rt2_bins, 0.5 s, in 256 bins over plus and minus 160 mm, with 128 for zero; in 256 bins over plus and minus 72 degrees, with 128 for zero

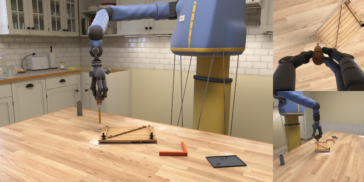R 849 12 220, 0 7 -100, -11 99 7, 18, tips 0 -25 175, 15 18 177, -15 13 176. Base. Camera 1419 1311 523, -53 -83 -19, -84 54 0

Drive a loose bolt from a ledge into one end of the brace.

0 126 115 123 124 131 179 250 128 128 128 128 128 128 128 128 128 128 128 128
